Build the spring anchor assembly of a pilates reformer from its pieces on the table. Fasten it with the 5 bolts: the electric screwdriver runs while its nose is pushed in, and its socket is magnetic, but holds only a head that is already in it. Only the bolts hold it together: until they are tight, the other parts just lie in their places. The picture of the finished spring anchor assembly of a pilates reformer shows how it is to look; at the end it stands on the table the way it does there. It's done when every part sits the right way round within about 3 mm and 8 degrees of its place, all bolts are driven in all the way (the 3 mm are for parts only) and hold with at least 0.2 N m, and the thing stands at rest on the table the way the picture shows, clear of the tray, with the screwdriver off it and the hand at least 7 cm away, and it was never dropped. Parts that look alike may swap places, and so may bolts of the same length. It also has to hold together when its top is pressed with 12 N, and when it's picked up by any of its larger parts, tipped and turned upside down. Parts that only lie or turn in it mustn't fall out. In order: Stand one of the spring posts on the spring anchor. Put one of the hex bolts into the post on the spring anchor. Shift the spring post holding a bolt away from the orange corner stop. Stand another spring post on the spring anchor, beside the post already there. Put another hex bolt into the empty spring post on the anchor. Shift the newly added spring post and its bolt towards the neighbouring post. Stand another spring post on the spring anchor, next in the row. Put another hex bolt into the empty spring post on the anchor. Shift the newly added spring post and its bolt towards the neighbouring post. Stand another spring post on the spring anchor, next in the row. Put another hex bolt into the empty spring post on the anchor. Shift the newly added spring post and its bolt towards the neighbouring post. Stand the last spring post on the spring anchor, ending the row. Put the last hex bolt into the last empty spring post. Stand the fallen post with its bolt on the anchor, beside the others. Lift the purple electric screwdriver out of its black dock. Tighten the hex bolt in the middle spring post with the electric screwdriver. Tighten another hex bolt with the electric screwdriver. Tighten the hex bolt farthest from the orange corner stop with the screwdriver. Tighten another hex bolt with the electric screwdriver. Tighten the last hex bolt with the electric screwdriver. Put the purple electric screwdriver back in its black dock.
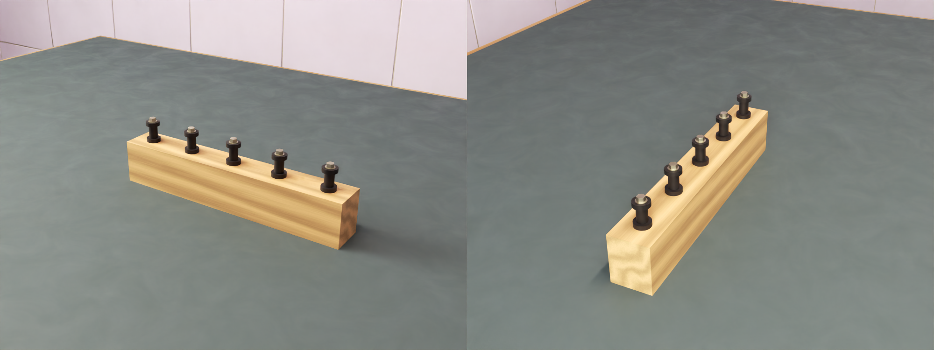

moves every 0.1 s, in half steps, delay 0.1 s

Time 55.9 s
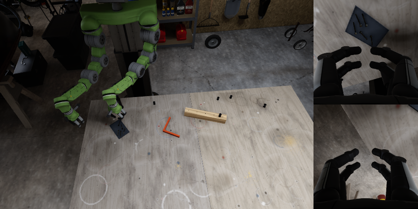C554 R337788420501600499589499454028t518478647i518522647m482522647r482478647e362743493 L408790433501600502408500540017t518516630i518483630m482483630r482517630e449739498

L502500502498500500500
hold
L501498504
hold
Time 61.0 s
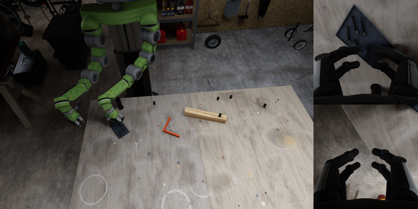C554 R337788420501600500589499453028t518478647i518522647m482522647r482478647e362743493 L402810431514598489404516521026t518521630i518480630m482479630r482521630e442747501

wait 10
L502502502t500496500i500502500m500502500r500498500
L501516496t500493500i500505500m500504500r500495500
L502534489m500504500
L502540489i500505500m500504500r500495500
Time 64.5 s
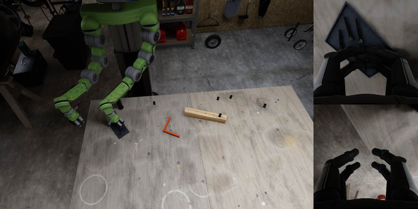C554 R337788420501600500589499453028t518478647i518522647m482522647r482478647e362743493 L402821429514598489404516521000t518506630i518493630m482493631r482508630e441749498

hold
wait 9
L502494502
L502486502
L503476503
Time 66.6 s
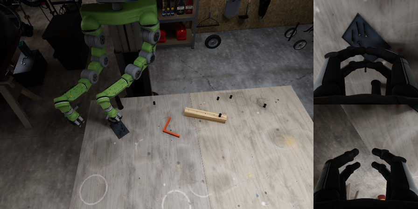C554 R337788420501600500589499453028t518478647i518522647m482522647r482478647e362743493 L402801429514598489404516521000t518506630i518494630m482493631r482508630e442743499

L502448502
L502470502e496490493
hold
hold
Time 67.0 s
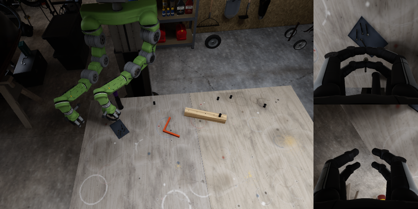C554 R337788420501600500589499454028t518478647i518522647m482522647r482478647e362743493 L401790429514598489404516521000t518506630i518494630m482493631r482508630e441738498

hold
hold
hold
B500504500
B500516499
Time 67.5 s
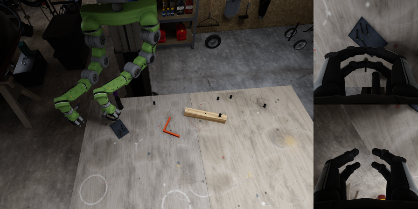C554 R337788420501600500589499454028t518478647i518522647m482522647r482478647e362743493 L401790429514598489404516521000t518506630i518494630m482493631r482508630e441738498

B500533499
B500546498
B500551499
B500547499
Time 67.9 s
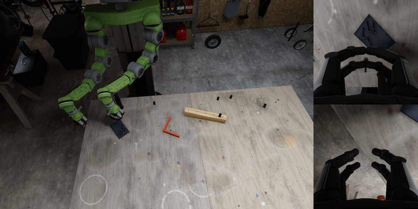C554 R347788421501600500588499453028t518478647i518522647m482522647r482478647e373743493 L411790429515598489404517521000t518506630i518494630m482493631r482508630e452738498

B501535499
B501516499
hold
hold
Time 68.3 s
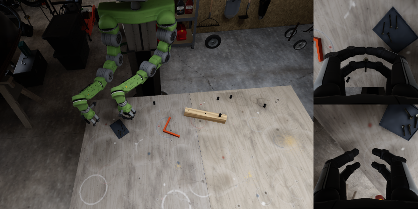C554 R365787422499600500588500453028t518478647i518522647m482522647r482478647e387743494 L429790429513599489403515522000t518506630i518494630m482493631r482508630e467738498

hold
hold
hold
hold
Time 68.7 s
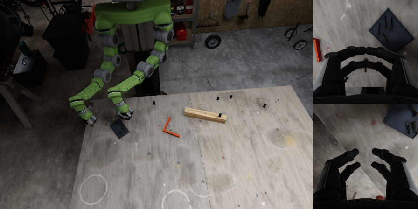C554 R360788421501600500588499453028t518478647i518522647m482522647r482478647e386743494 L425790429514598489404516522000t518506630i518494630m482493631r482508630e466738498

hold
hold
hold
hold
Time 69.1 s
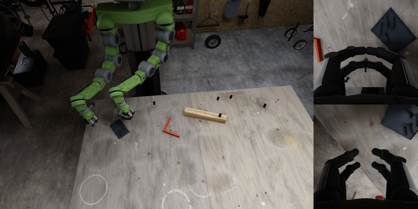C554 R362788421501600500588499453028t518478647i518522647m482522647r482478647e387743493 L426790429514598489404516522000t518506630i518494630m482493631r482508630e466738498

hold
hold
hold
hold
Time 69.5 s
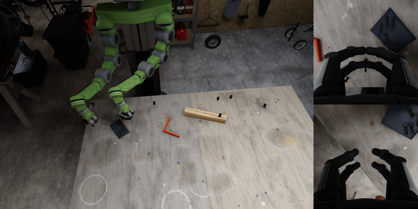C554 R362788421501600500588499453028t518478647i518522647m482522647r482478647e387743494 L426790429514598489404516522000t518506630i518494630m482493631r482508630e466738498

hold
hold
hold
L504498501
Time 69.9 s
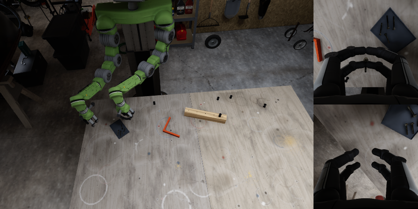C554 R362788421501600500588499453028t518478647i518522647m482522647r482478647e387743494 L426790429514598489404516522000t518506630i518494630m482493631r482508630e466738498

L510498498500500502500
L519498492501500506500
L529496485502502510500
L539494481505502511500
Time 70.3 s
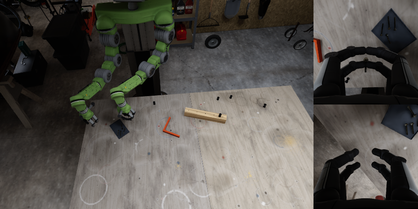C554 R362788421501600500588499453028t518478647i518522647m482522647r482478647e387743494 L428790428511599490403513522000t518506630i518494630m482493631r482508630e467738498

L550496474505502513500
L558496468505504515500
L570494464504504520500
L579492459503504522500
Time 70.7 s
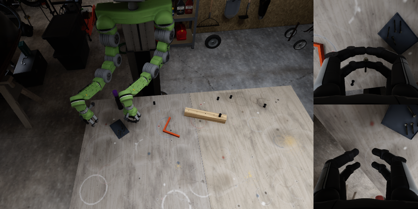C554 R362788421501600500588499453028t518478647i518522647m482522647r482478647e387743494 L438789422501600494403503525000t518506630i518494630m482493631r482508630e474739495

L589494459501504524500
L597494457498504527500
L602496462494502528500e567520489
L605496468492502527500
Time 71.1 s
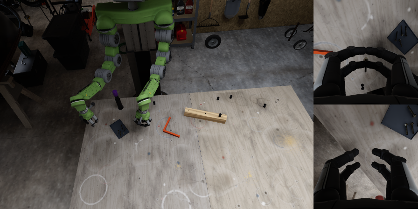C554 R362788421501600500588499453028t518478647i518522647m482522647r482478647e387743494 L456788413483598494405485527000t518506630i518494630m482493631r482508630e486740492

L606496472487500525500
L607496476485500524500
L609498481483500522500
L607494484480498521500
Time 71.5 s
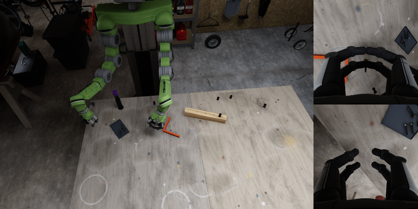C554 R362788421501600500588499453028t518478647i518522647m482522647r482478647e387743493 L477787407466593486409471530000t518506630i518494630m482493631r482508630e500744493

L606494486478496519500
L606494488477496516500e553528517
Re500496498 L608496496474496514500
L609496502474494512500
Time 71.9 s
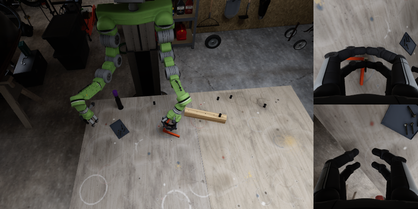C554 R362788421501600499588499453028t518478647i518522647m482522647r482478647e387744493 L498786404455584471413464533000t518506630i518494630m482493631r482508630e511749496

L608494506472492511500
L605500511471492509500
L604496513471490507500
L602494516472488504500
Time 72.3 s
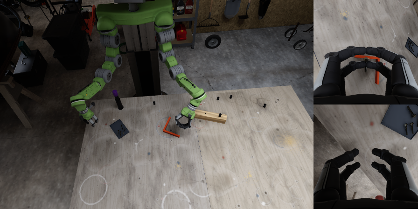C554 R362787421501600500588499453028t518478647i518522647m482522647r482478647e387743494 L520785404450573453414464536000t518506630i518494630m482493630r482508630e521754503

L601494522472488502500
L601496528471488500500
L602496534469488499500
L603496536470486496500
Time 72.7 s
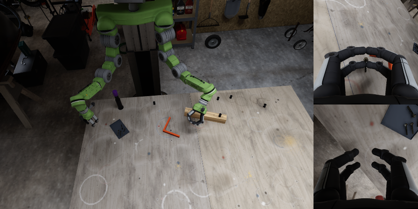C554 R362788421501600500588499453028t518478647i518522647m482522647r482478647e387743494 L542784408454561436411470535000t518506630i518494630m482493630r482508630e527758510

L599498539472484494500
L594500542472484492500
L591500549472484492500
L588496554473482492500
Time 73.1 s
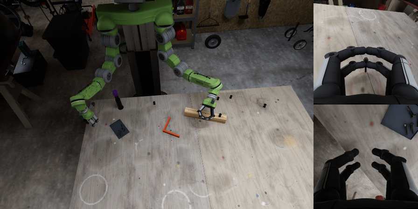C554 R362788421501600500588499453028t518478647i518522647m482522647r482478647e387743494 L562783416464548420407481531000t518506630i518494630m482493630r482508630e530763518

L587496558475480489500
L583496559475480487500
L577500558477482489500
L567504552481484490500
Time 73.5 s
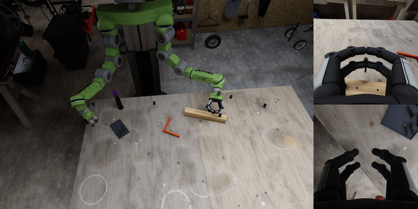C554 R362787421501600500588499453028t518478647i518522647m482522647r482478647e387743493 L580783427478535409402493521000t518506630i518494630m482493630r482508630e531767526

L547514536488490492500
L527522520493494495500
L510518508
hold
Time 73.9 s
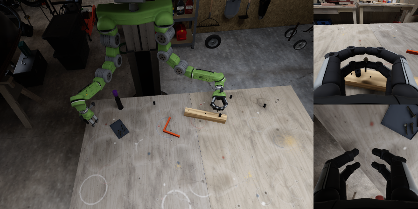C554 R362787421500600500588499453028t518478647i518522647m482522647r482478647e387743493 L589786433485528405401498515000t518506630i518494630m482493630r482508630e532769529

L498498502
hold
hold
hold
hold
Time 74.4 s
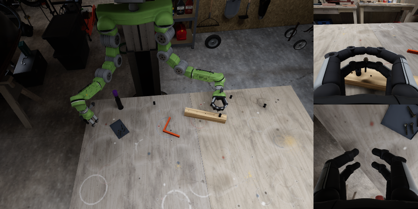C554 R362787421500600500588499453028t518478647i518522647m482522647r482478647e387743493 L589786433486528405401498515000t518506630i518494630m482493630r482508630e532769530

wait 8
L502498500
L513498495
L523500491
L524502490
L519506492
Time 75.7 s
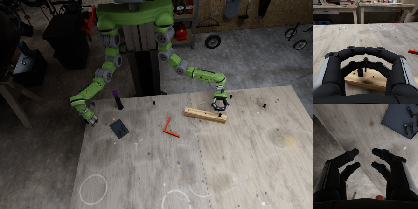C554 R362787421500600500588499453028t518478647i518522647m482522647r482478647e387743493 L592786432485528405401498515000t518506630i518494630m482493630r482508630e535769528

L511506493
L503506495
L500500498500500498500
hold
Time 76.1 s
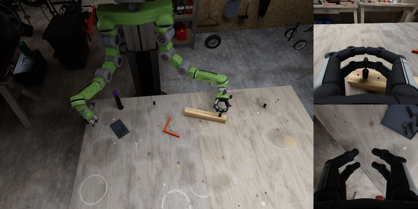C554 R362787421500600500588499453028t518478647i518522647m482522647r482478647e387743493 L595788430485528405401498515000t518506630i518494630m482493630r482508630e538768527

hold
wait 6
L498500502
L498502500
L498504500
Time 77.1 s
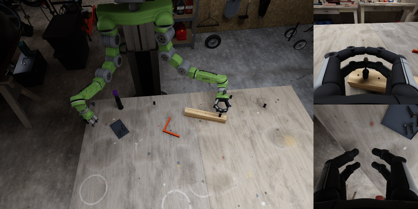C554 R362787421500600500588499453028t518478647i518522647m482522647r482478647e387743493 L594788430485528405401499515000t518506630i518494630m482493630r482508630e538768527

L498504498
L498504498
L498502498
L498502500
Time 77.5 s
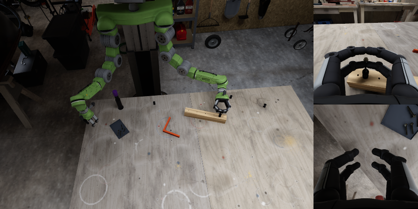C554 R362787421500600500588499453028t518478647i518522647m482522647r482478647e387743493 L594789430485528405401499515000t518506630i518494630m482493630r482508630e538768526

hold
L498502502
hold
hold
